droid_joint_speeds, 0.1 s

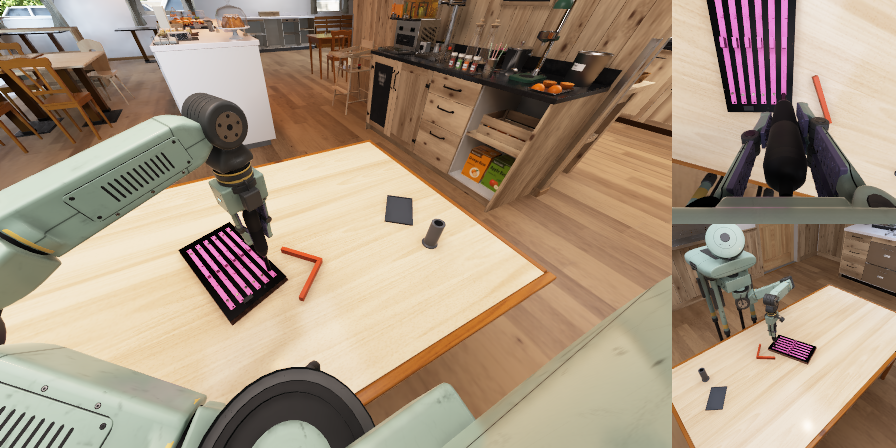R joints -58 106 70 117 67 99 -84, 622 -24 175, 0 1 -100, 36 -93 -1, 31. Torso joints 579. Base. Head -26 45. Camera 229 -36 551, 63 -31 -71, -44 -90 0

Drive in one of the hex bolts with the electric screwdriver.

[0.00, 0.00, 0.00, 0.00, 0.00, 0.00, 0.00, 1.00, 0.000, 0.000, 0.000, 0.00, 0.00, 0.00]
